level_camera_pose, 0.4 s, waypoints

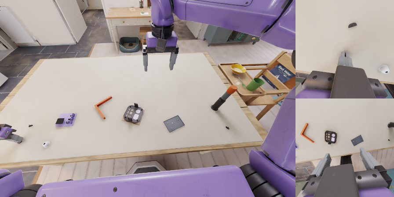R 44 273 364, 0 100 0, 100 0 8, 94. L -739 630 174, 0 100 0, 100 0 7, 3. Base. Camera 652, 0 80 59, 100 0 0
R511568341500600500600500508094 L315657293500600500600500507003 B500500500

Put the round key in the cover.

L325646296500600500600500497000
